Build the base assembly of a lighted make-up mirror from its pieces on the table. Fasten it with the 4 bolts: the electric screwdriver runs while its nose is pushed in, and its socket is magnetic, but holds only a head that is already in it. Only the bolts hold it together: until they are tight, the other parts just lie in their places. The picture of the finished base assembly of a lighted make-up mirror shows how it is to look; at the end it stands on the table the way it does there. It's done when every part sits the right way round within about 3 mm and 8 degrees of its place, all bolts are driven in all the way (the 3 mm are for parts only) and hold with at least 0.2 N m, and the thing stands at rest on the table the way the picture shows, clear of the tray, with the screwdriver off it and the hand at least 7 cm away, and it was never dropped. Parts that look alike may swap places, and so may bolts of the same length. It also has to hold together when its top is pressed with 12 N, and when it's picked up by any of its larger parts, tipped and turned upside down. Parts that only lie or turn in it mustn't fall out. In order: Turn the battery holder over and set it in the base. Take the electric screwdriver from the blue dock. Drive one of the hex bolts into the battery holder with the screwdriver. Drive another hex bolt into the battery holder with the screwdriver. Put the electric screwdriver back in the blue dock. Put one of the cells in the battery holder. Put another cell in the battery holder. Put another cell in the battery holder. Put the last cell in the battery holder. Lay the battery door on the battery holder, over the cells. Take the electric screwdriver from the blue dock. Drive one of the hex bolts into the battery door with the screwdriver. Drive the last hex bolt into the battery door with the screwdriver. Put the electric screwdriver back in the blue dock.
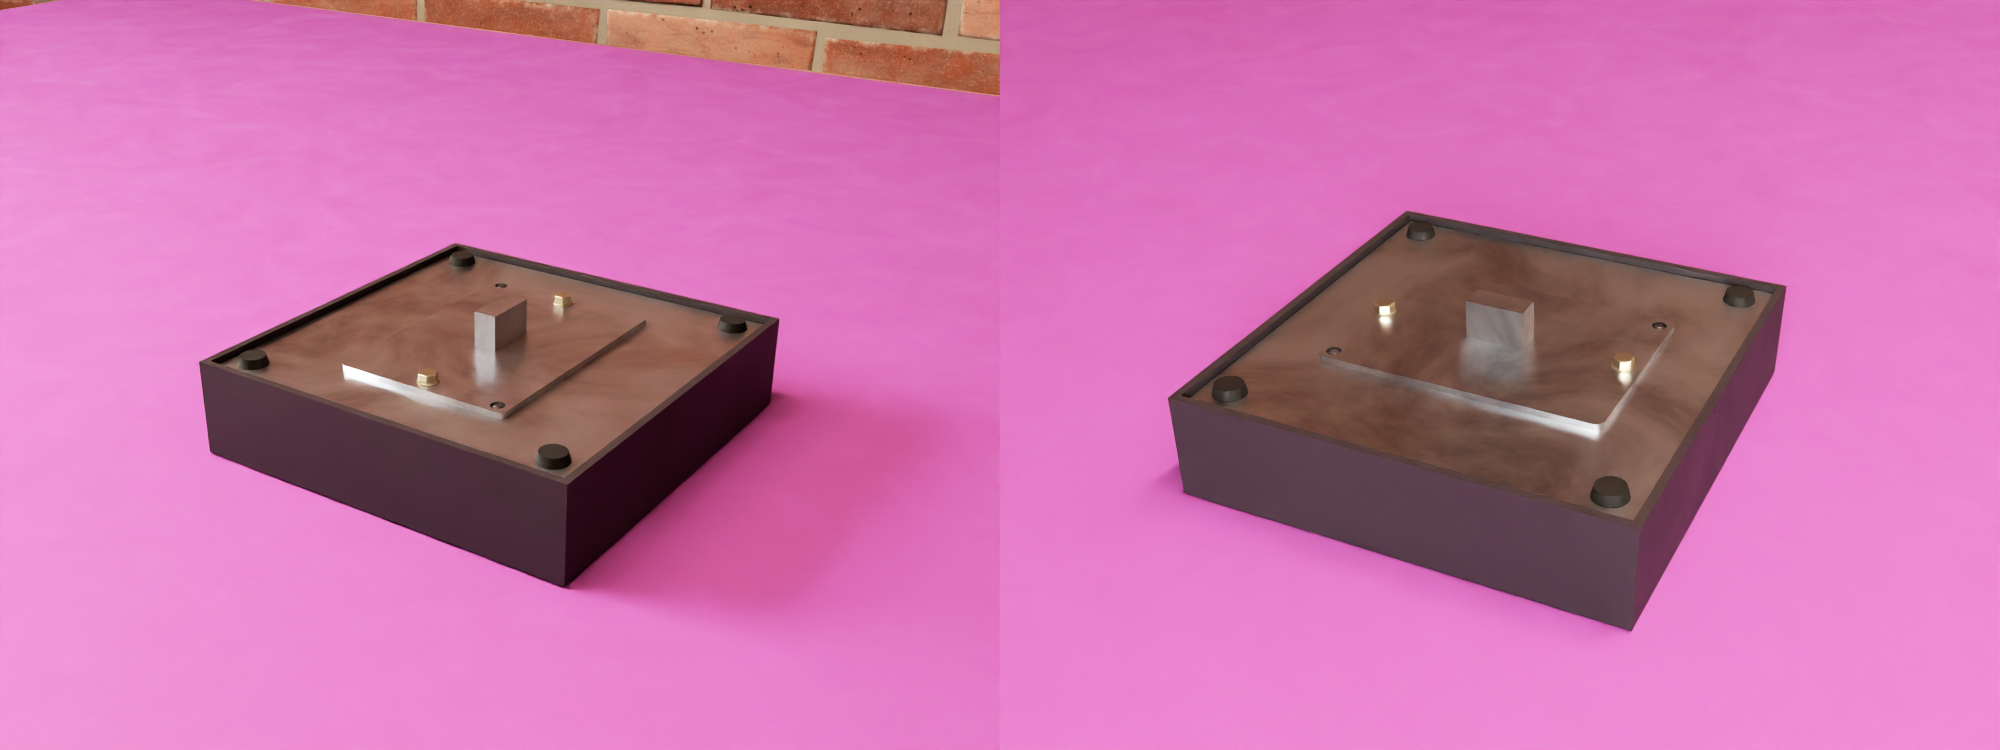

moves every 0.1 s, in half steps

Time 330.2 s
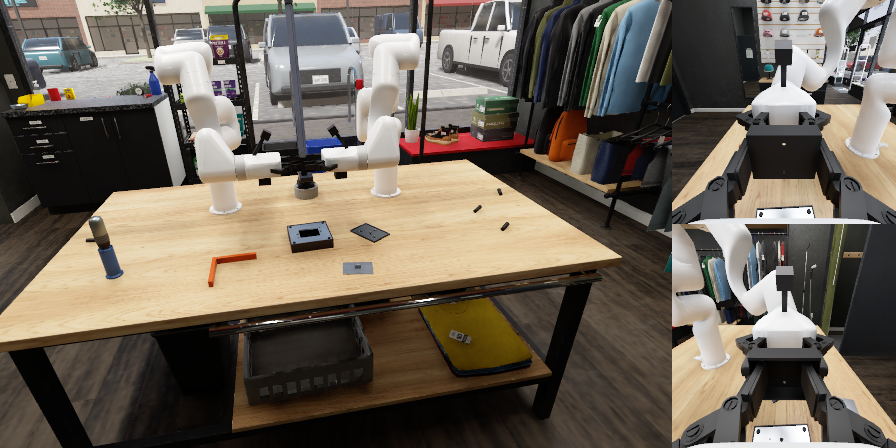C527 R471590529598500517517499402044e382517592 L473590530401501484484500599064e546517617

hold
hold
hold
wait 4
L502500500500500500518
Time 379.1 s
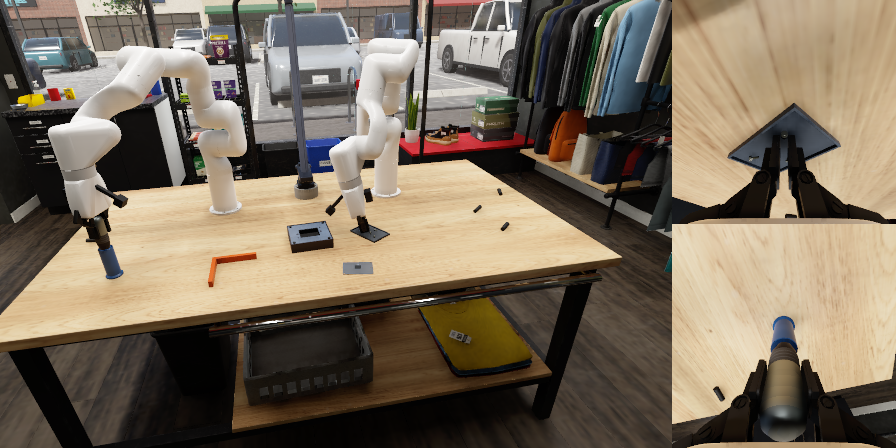C527 R331621489500600499488499401036e377521577 L520653542526596499506500600004e543520606

L500504500500500500492
L500498502
hold
L500504500
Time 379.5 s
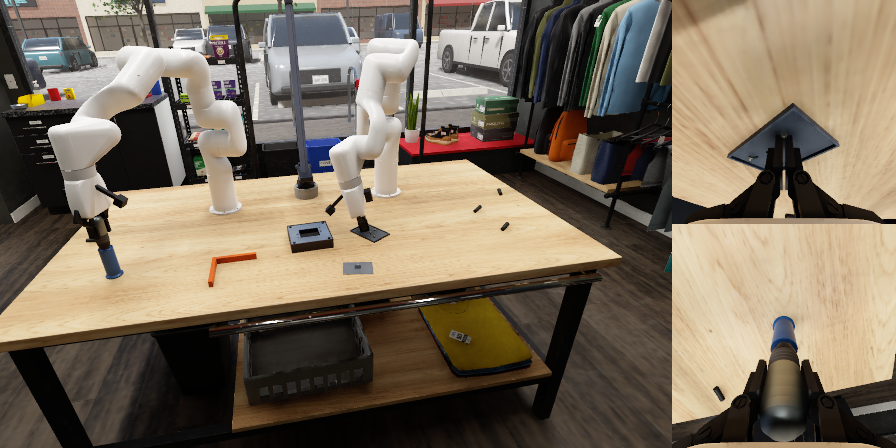C527 R331621489500600499488499401036e377521577 L520653542526596499506500600002e543520606

hold
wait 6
L502500500
L502492498
L502484498
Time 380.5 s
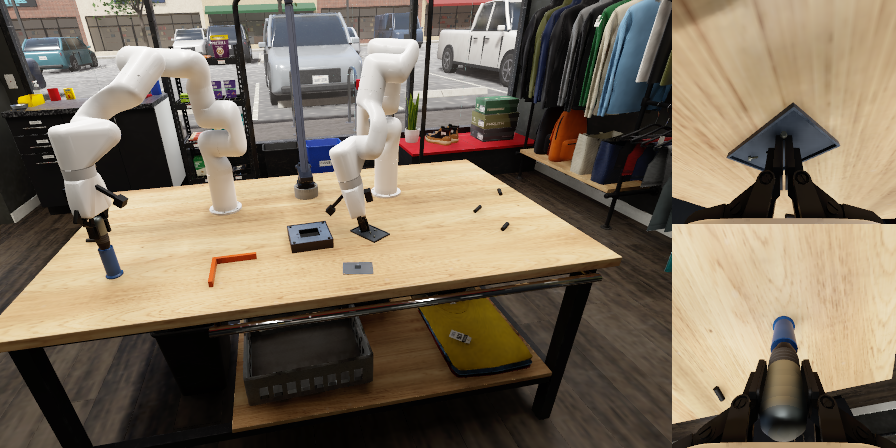C527 R331621489500600499488499401036e377521577 L520653542527596499506500600002e543520606

L500478500
L500484502
L500492500
hold
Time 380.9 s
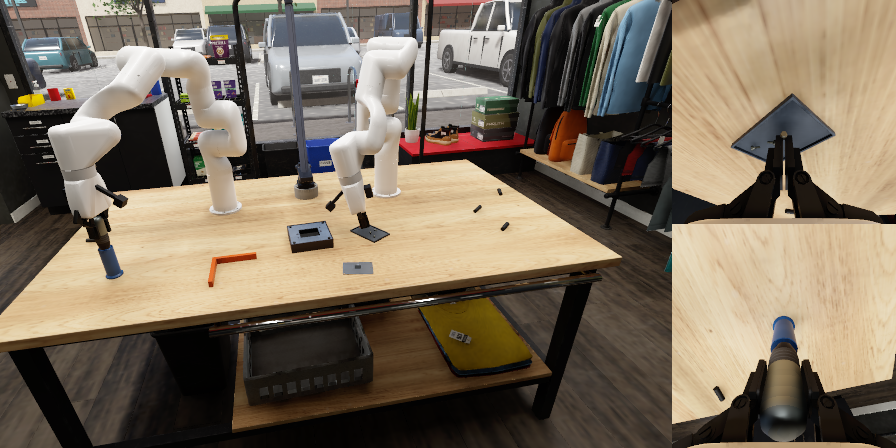C527 R331621489500600499488499401036e377521577 L520649542527596499506500600002e543519609

hold
hold
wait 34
R500492500 L500500500500500502500
R498476502 L500498500501500508500
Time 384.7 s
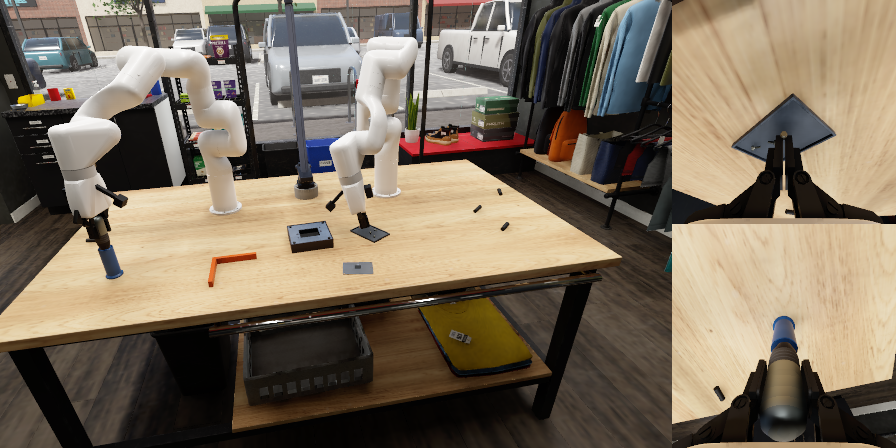C527 R331621489500600499488499401036e377521577 L520649542525597499506500600002e543519609

R498452502 L500496500500498516500
R496428498 L498494500501498526500
R500412496 L498494502502496534500
R504406496 L500494500500496536500
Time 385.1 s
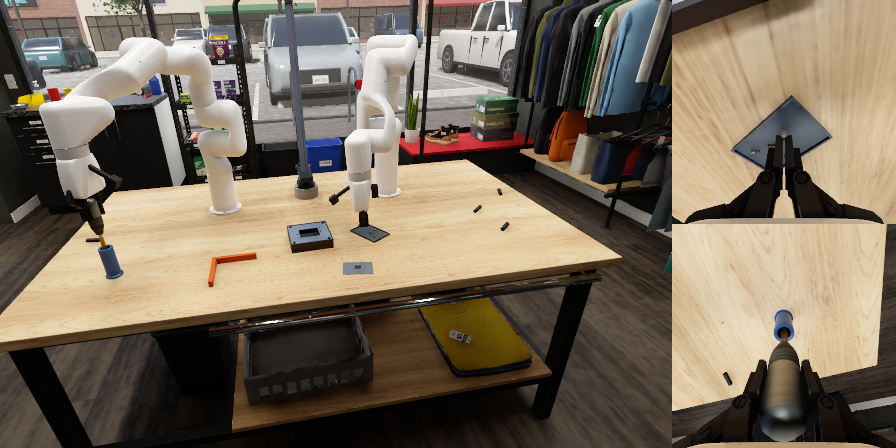C527 R331605489500600499488499401036e378519581 L519648542505600500504500600002e544518614

R508408497 L500494500500496536500
R510414499500498500500 L500492498500496538500
R522426504500496500500 L500490496500496538500
R551448514500490500500 L498492498502496538500
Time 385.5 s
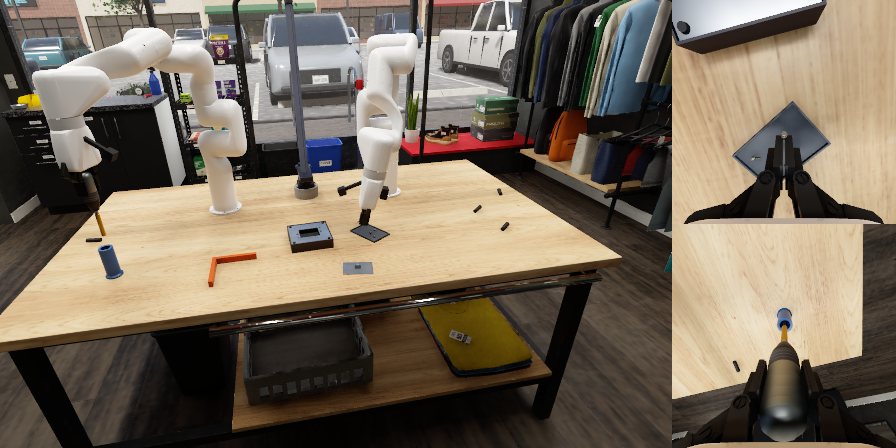C527 R334588490500600499490499401036e379518586 L519646542477597500501500600002e544517617

R582470519502484500500 L496492498502496538500
R598492525502480500500 L496494498500496538500
R601498529500480500500 L498494496500496538500
R598500527500482500500 L501492494500496536500
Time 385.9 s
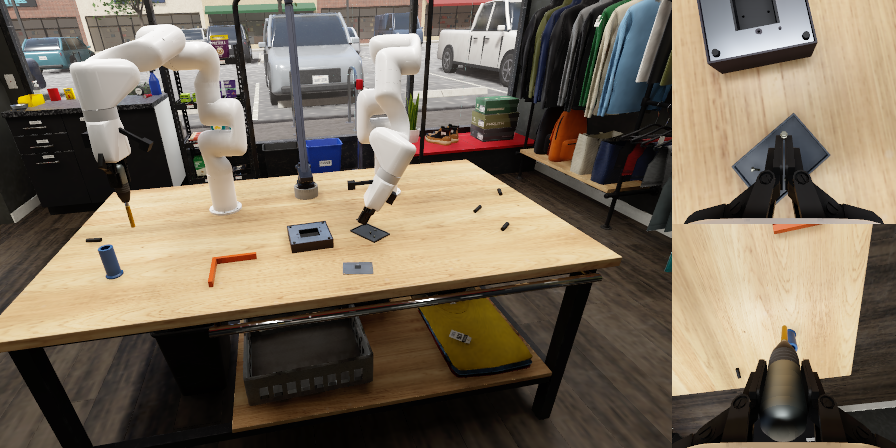C527 R355586495499600499504499400036e382517598 L519645541451587499498500600002e546518615

R602500523500480498500 L501490492500496538500
R604500525502480498500 L499492494498496540500
R595498529500482500500 L501490494498496538500
R599500529500480500500 L501490494498496538500
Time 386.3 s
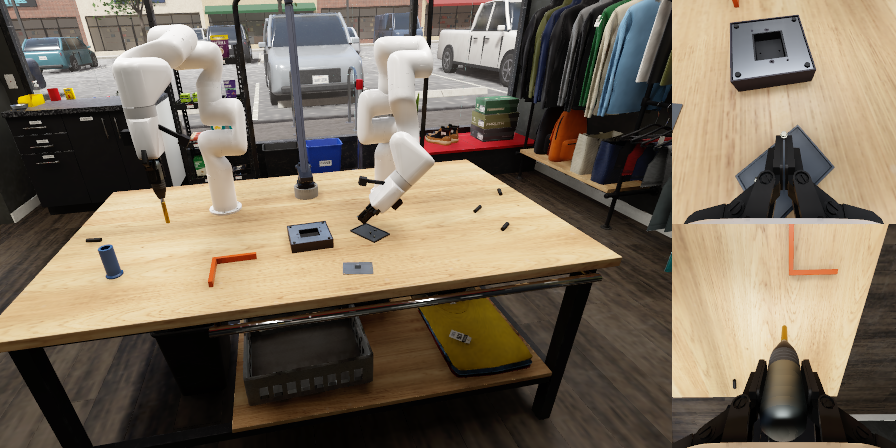C527 R377587501499600499519499402036e384517607 L518643540428569496495501600002e551519610

R596500527500480500500 L498494496498498536500
R598504527502480498500 L494496495501498530500
R598504527500480498500 L487498495501498524500
R602506527500482500500 L476502495500498518500
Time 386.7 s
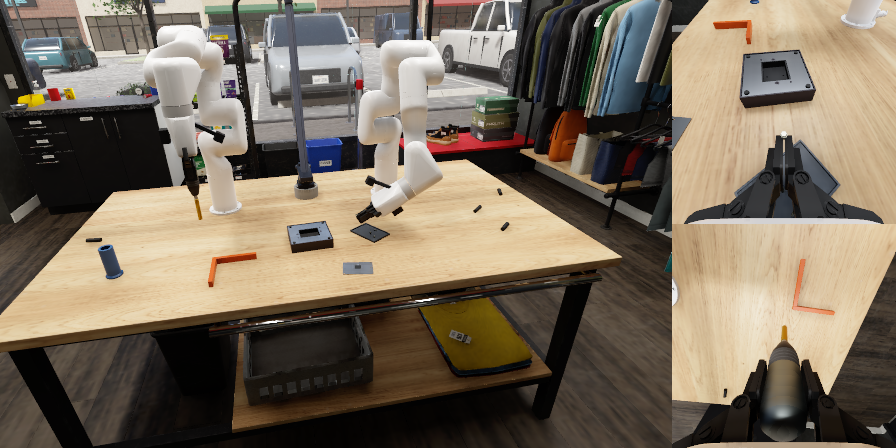C527 R399588507500600499534499406036e384517613 L516642538415553494493500600002e556522602

R604504527500482500500 L468504495498498514500
R607506530500480500500 L458502493
R602506527500480500500 L453504493500500502500
R604506527500480500500 L454506493
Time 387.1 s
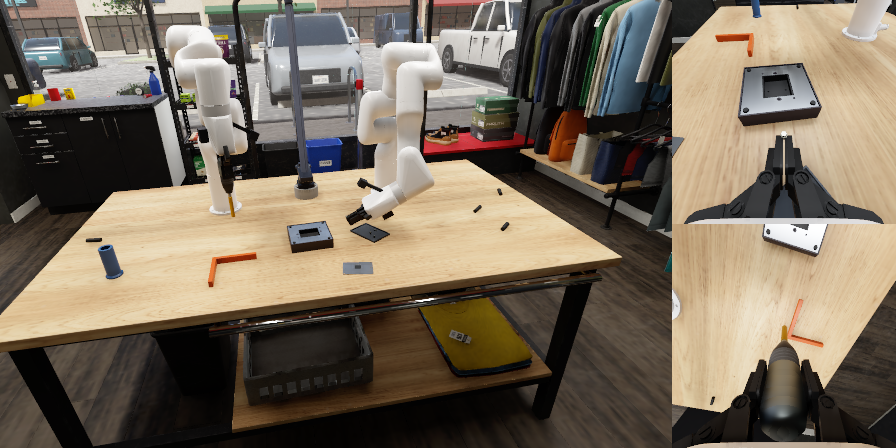C527 R422590514499600500547500412036e384518614 L507643537413548494493500600002e556524598

R602504525500480498500 L468506497
R602502523500480498500 L486500498
R606506524502480500500 L496500500
R604506523500480500500
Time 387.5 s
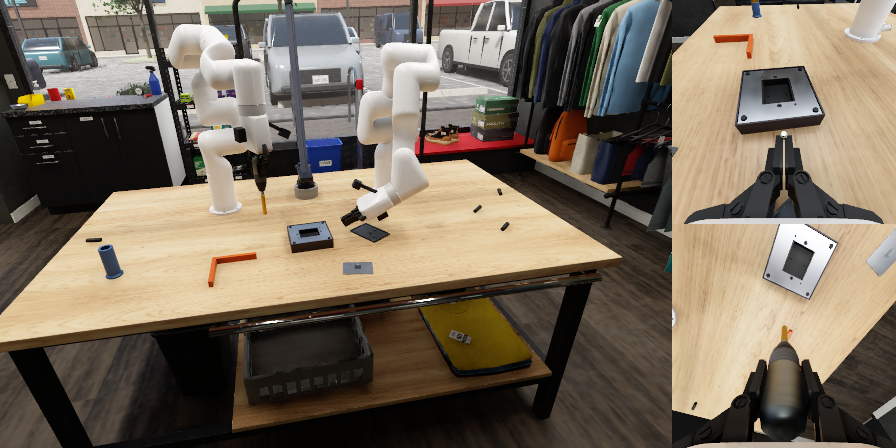C527 R445591519499600500560500420036e386517609 L504643537413548494493500600002e555524597

R602504525500482498500
R606508528500480498500
R604510527500480500500 L500500500
R604512527500480500500
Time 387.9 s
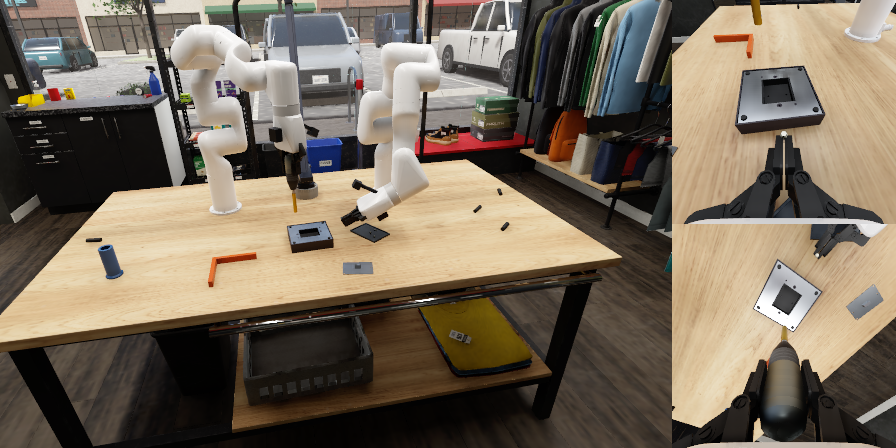C527 R467593525500600500571500430036e391517600 L504643537413549494493500600002e555524597

R604510525498480500500
R600508521498482500500
R596510521500482500500
R590518522500482498500
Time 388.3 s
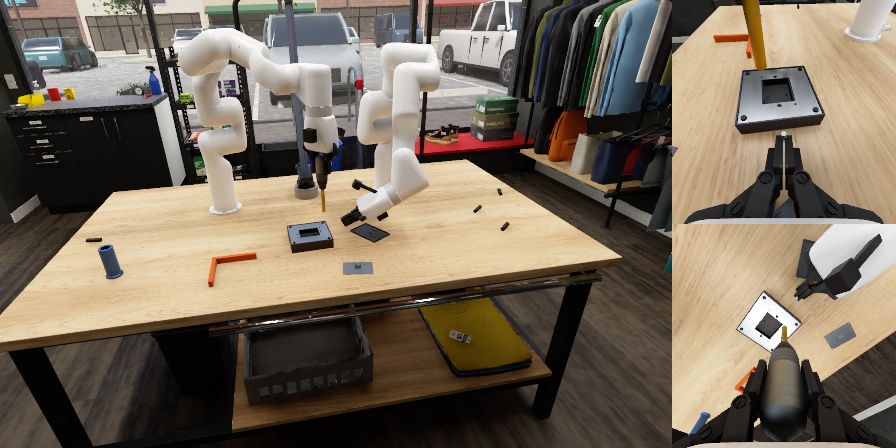C527 R489596530500600500580500440036e399519589 L504643537413549494493500600002e555524597

R580520523500484498500
R557516516500488500500
R537508508500492498500
hold
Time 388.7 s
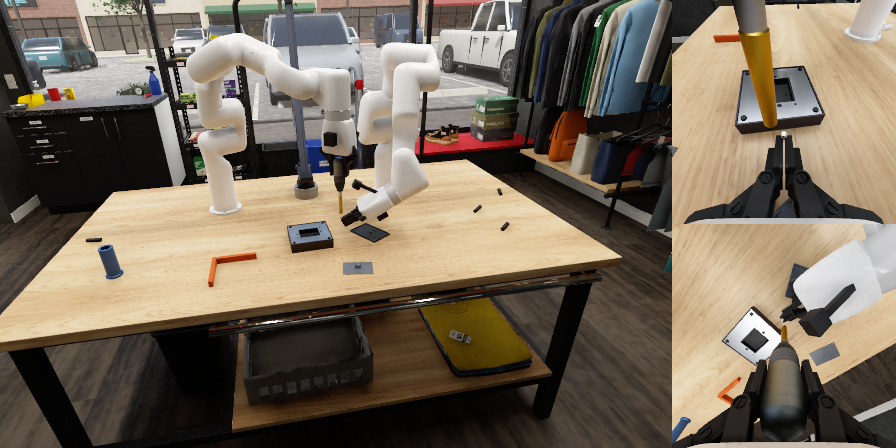C527 R500600534500600500585500447036e406522581 L504643537413549494493500600002e555524597

hold
hold
hold
R500498500
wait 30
R498500502
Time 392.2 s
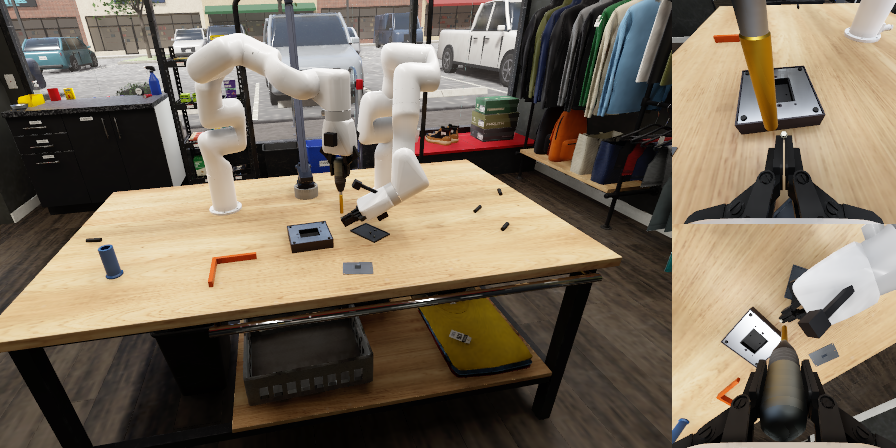C527 R500600534500600500585500447036e406522581 L504643537413548494493500600002e555524597

R497502506
R497504508
R497506508
R497508508
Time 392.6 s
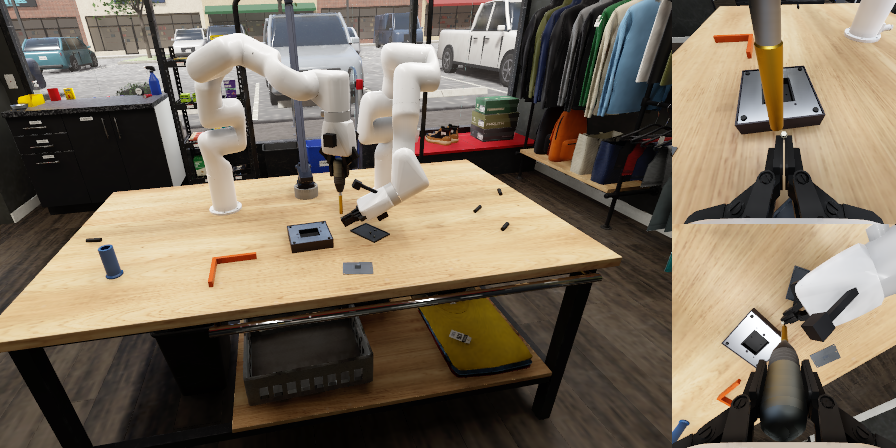C527 R500601535501600500585500447036e405522582 L504643537413548494493500600002e555524597

R499508506
R502506504
R500510504
R498510504 L500498500
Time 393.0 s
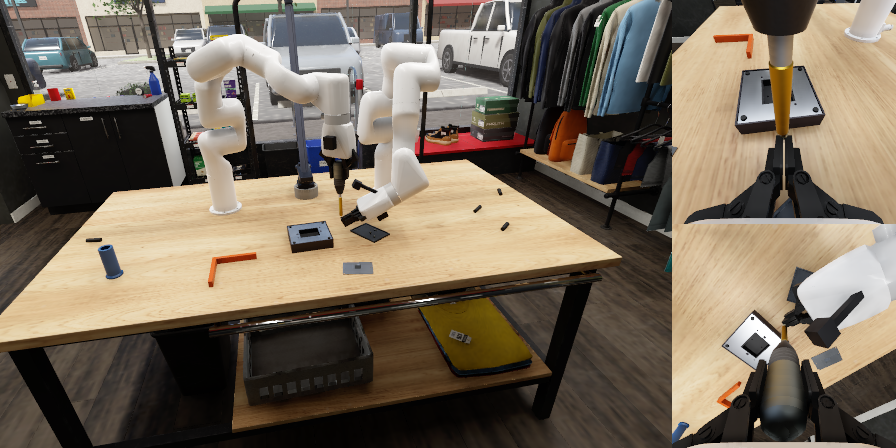C527 R500603536500600500585500447036e405521583 L504643537413548494493500600002e555524597

R500510500
R500508498
R500510500
R500496500 L500498500
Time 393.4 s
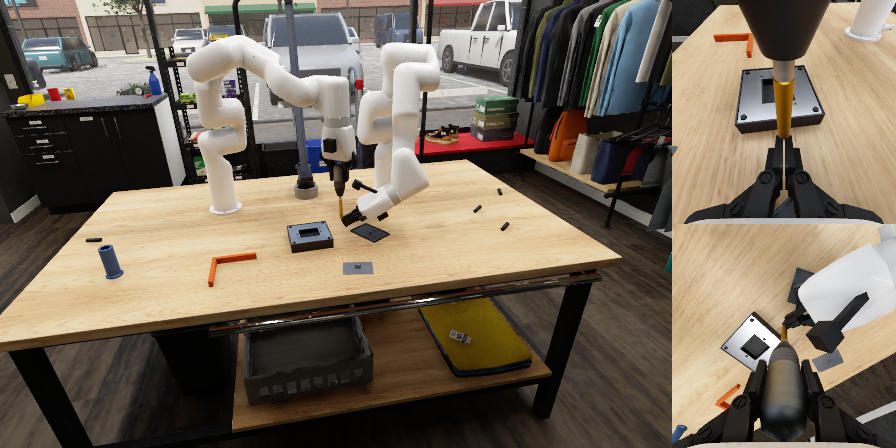C527 R500605536501600500585500447036e405522582 L504643537413549494492500600002e555524597

hold
hold
hold
hold
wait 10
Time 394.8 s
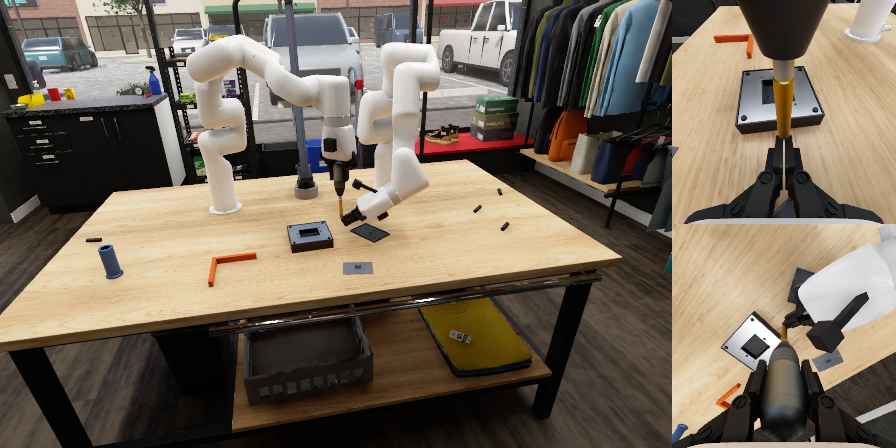C527 R500604536501600500585500447036e405522582 L504643537413549494493500600002e555524597

R500498500498500502500
R500500500
R502502498500494500500
R502502498500486500500
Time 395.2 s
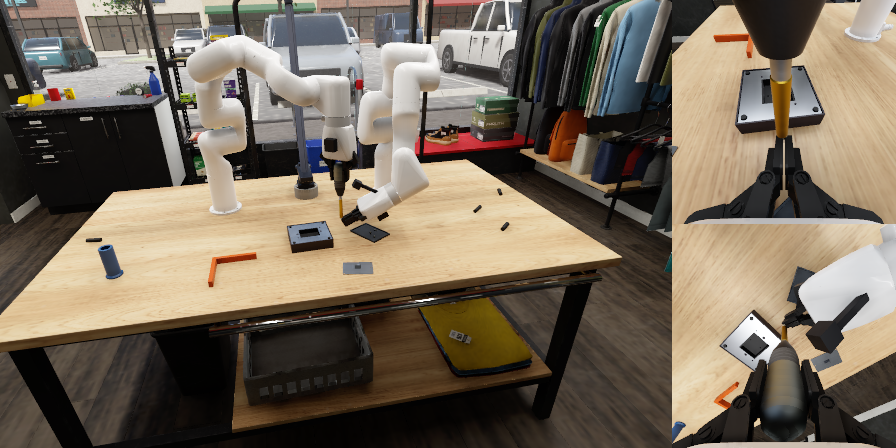C527 R500604536500600500587500450036e405522582 L504643537413549494492500600002e555524597

R500502500500482500500
R500500502500482500500
R500500502500482500500
R500500502500482500500
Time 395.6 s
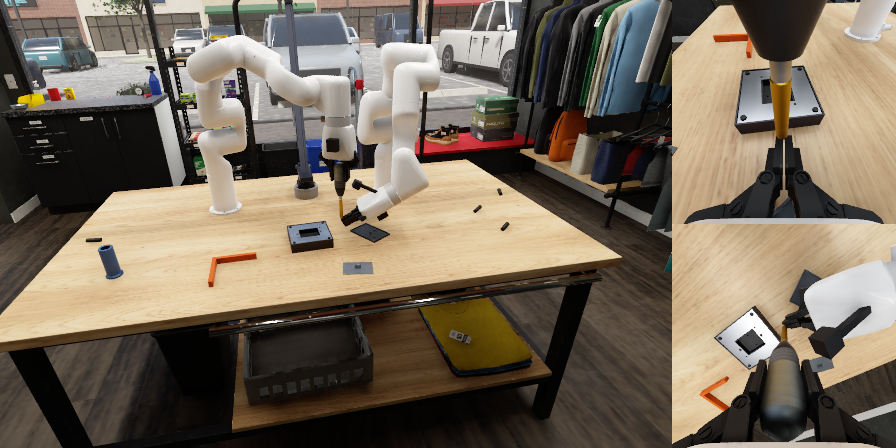C527 R500604536500600499593500463036e405522582 L504643537413549494493500600002e555524597

R498500502500482500500
R498500500500482500500
R498500498500482500500
R500500498500482500500
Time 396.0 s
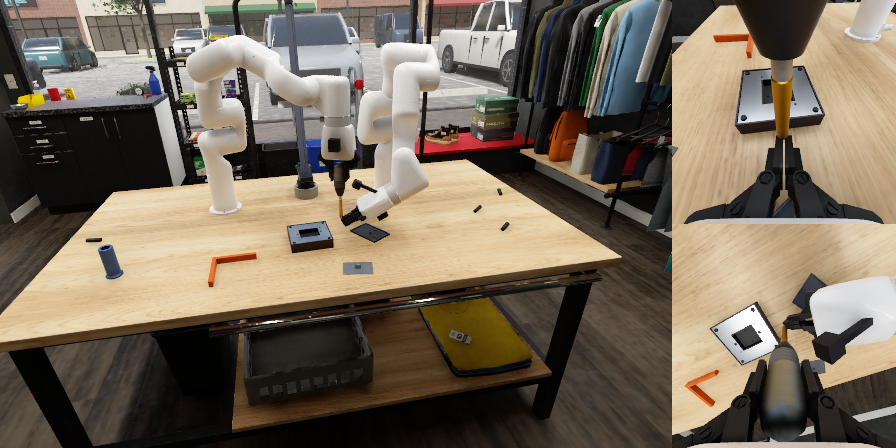C527 R500604536500600499597500476036e405522582 L504643537413549494493500600002e555524597

R500500498500482500500
R502500500500482502500
R502500500500482500500
R500500500500482500500
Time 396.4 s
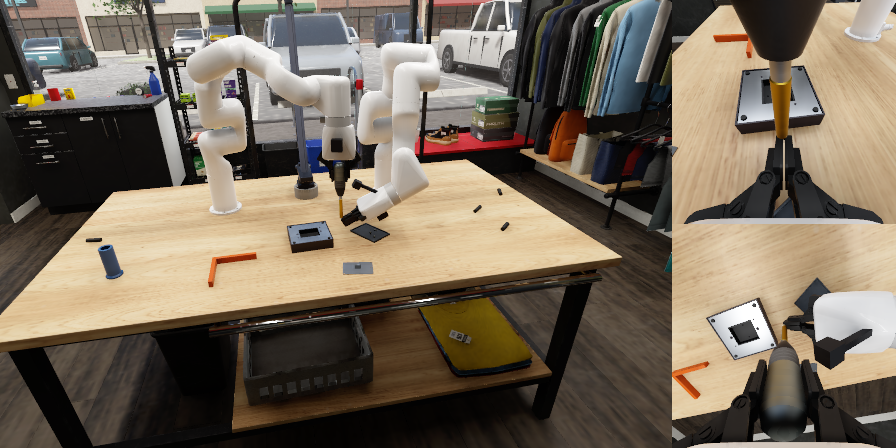C527 R500604536500600499599500490036e405522581 L504643537413549494493500600002e555524597

R500500500500488500500
hold
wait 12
R500498502
R500498504500498500500
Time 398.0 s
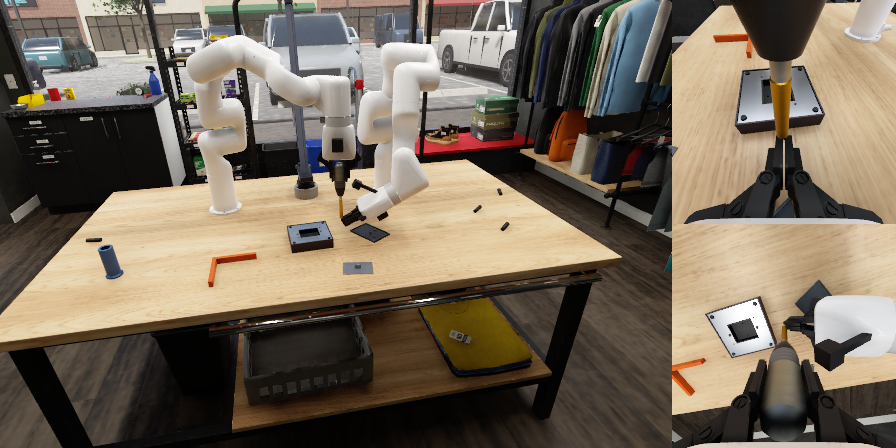C527 R500604536500600499600500493036e405522581 L504643537413549494493500600002e555524597

R500500504500490500500
R500500502500484500500
R500498500502482500500
R500498500502482500500
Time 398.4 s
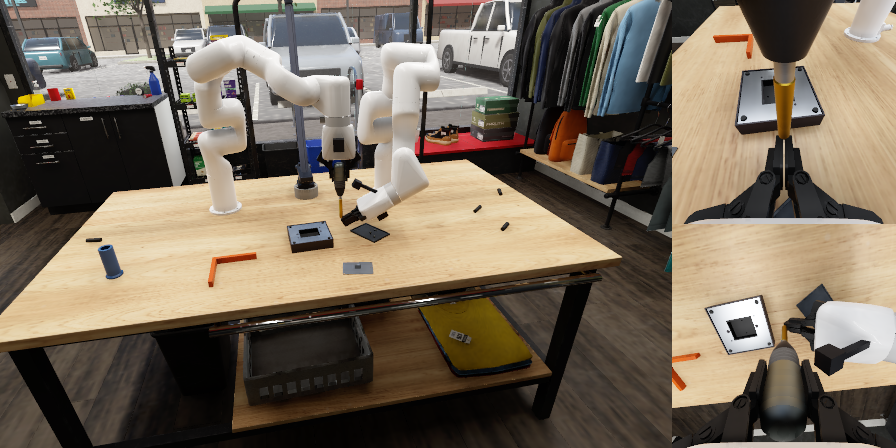C527 R500604537500600499600500502036e405522582 L504643537413549494493500600002e555524597

R500498500500480500500
R500500500500480500500
R500500498500482500500
R502500498500482500500
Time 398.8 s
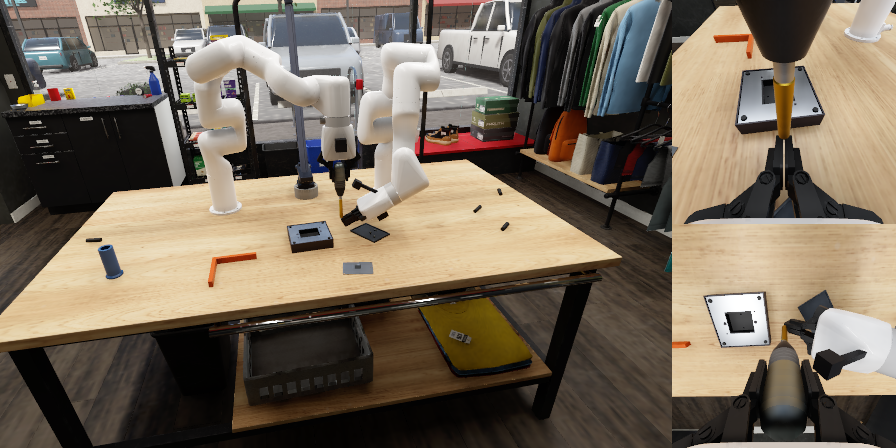C527 R500604536500600500598500518036e405522581 L504643537413549494493500600002e555524597

R502500500500482502500
R502498500500482500500
R500498500500482500500
R500500502500482500500
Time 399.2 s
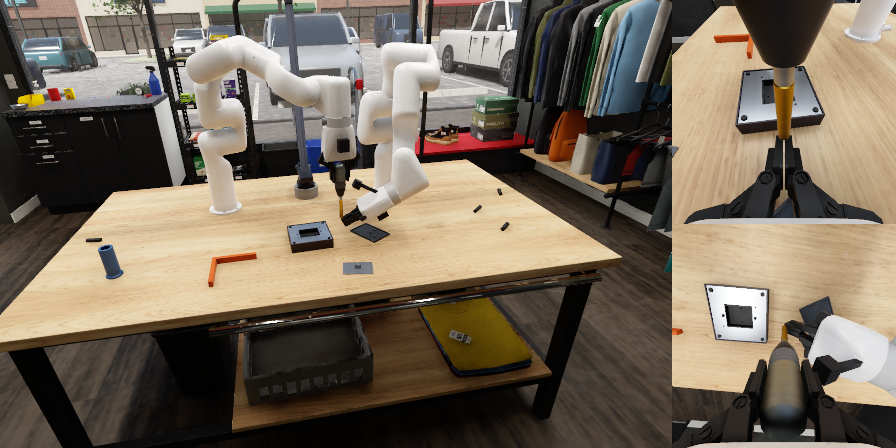C527 R500605536500600499595501531036e405522581 L504643537413548494493500600002e555524597

R500500502500482500500
R500500500500486500500
R500500500500492500500
R500500500
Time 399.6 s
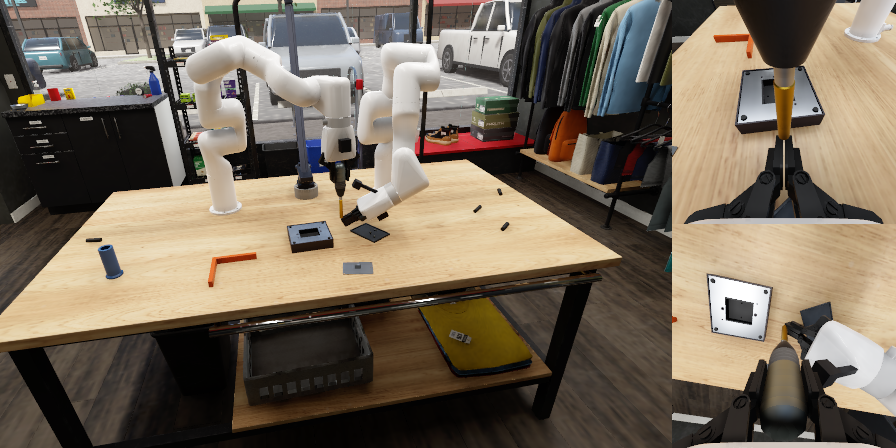C527 R500605536499600499591501541036e405522581 L504643537413549494493500600002e555524597

hold
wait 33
L500500500500500500514
L500500500500500500504
hold
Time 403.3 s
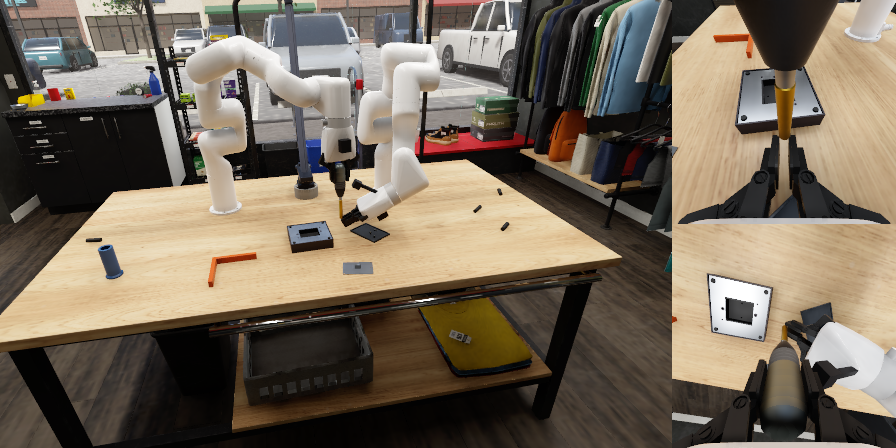C527 R500605537499600499591501541036e405522581 L504643537413549494493500600014e555524597

hold
hold
hold
L500500500
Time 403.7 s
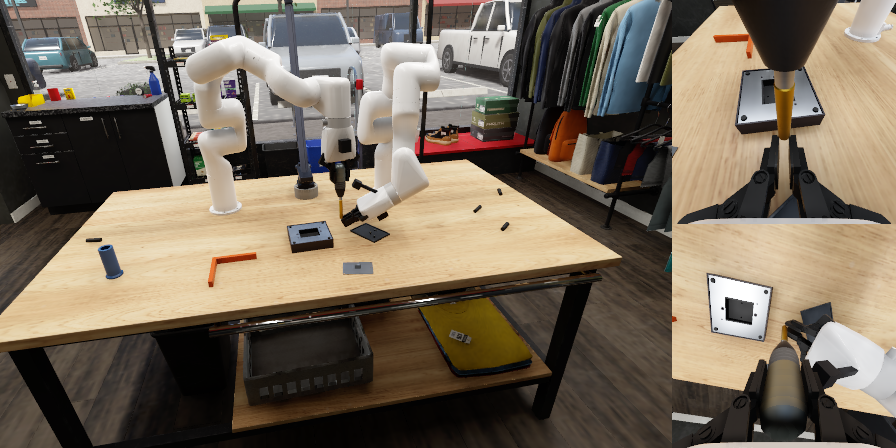C527 R500605536500600499591501541036e405522581 L504643537413549494493500600010e555524597

hold
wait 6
R500492500
R498476502502502500500
R486470500500506500500
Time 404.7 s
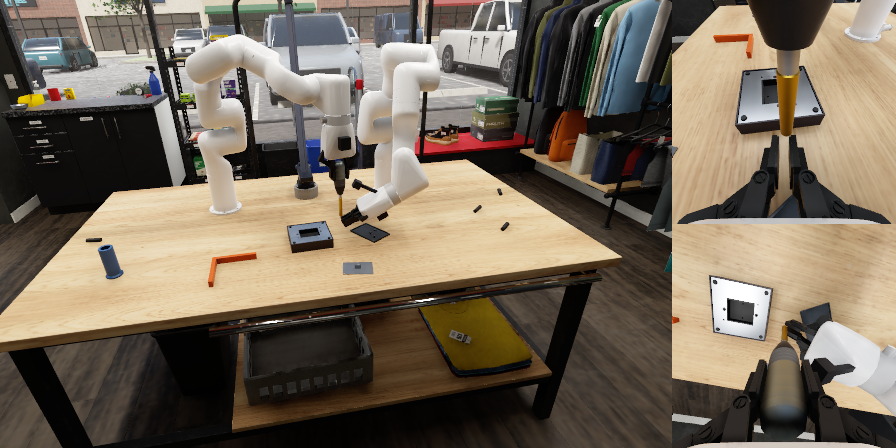C527 R500603537499600500591501540036e405522581 L504643537413549494493500600010e555524597

R466480500500516500500
R444496500502526500500
R428498498500532500500
R424498500500532500500
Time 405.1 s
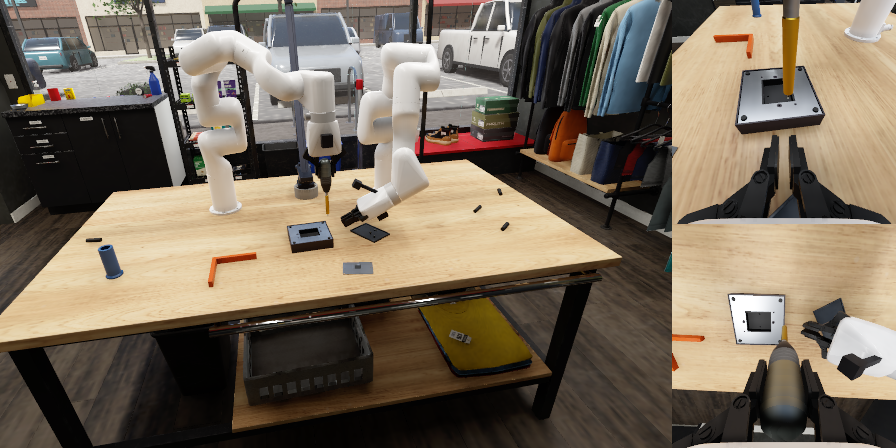C527 R487601537500600500598500521036e398518590 L504643537413549494493500600010e555524597

R418502499500534500500
R426508496502530500500
R450516499502522500500
R470528497500512502500
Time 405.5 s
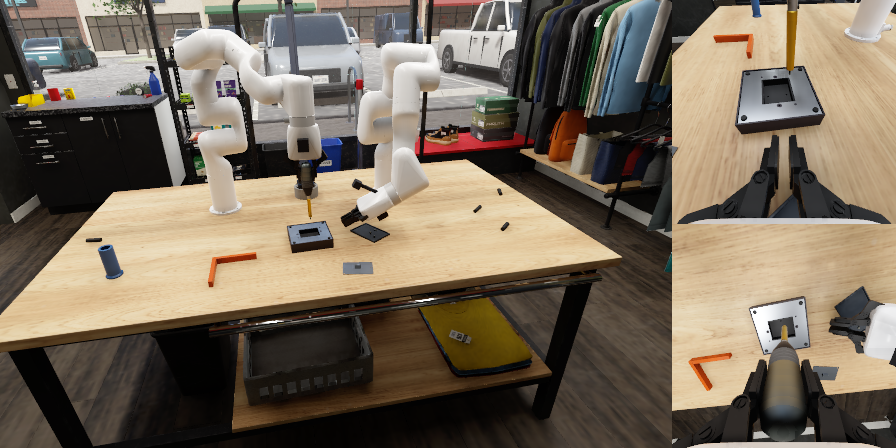C527 R474604536500600501600500502036e392517601 L504643537413549494493500600010e555524597

R485538494500506500500
R494542495500502500500
R500542500
R502528504
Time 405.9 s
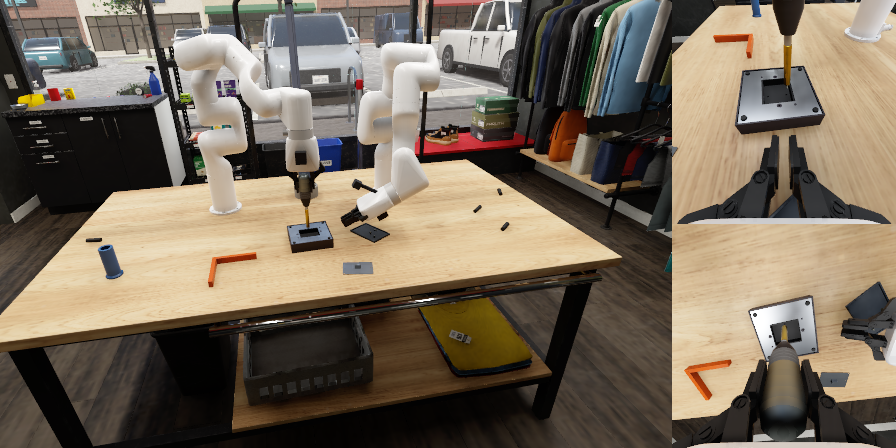C527 R472613536500600501600500500036e393517599 L504643537413549494493500600010e555524597

R502512504
R500500500
hold
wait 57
R500500498
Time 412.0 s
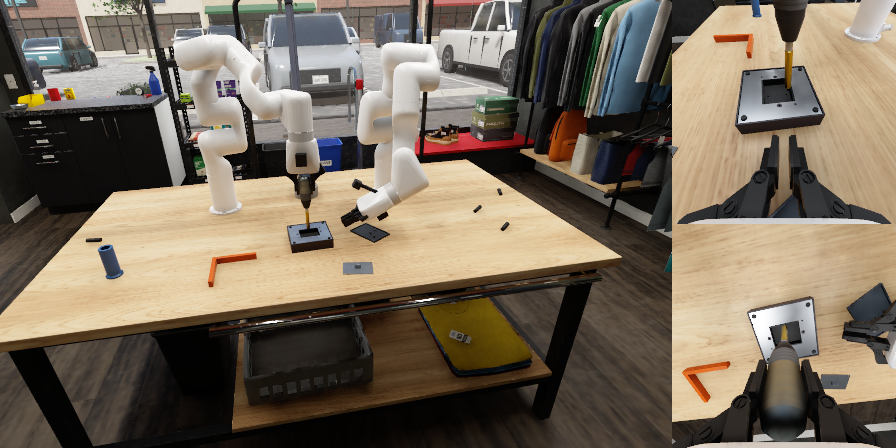C527 R472614536500600500600500500036e393517598 L504643537413549494493500600010e555524597

R498504496
R498508496
R498508498
R498508498
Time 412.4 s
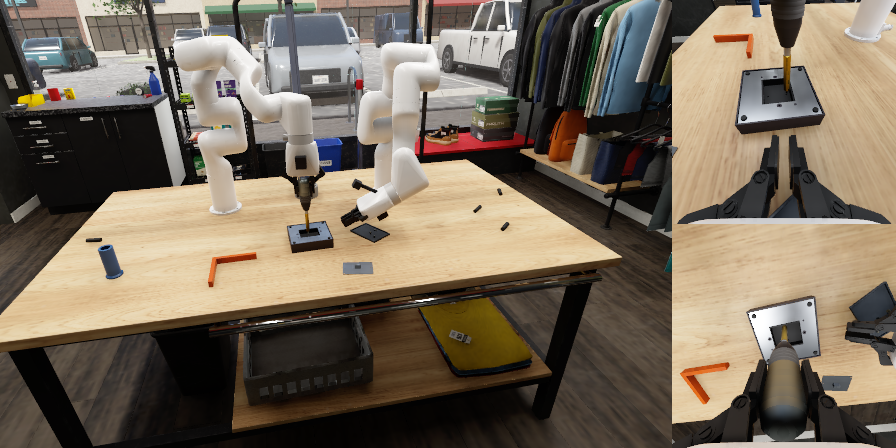C527 R472616535500600500600500500036e394517597 L504643537413549494493500600010e555524597

R500508498
R502510500
R500498500
hold
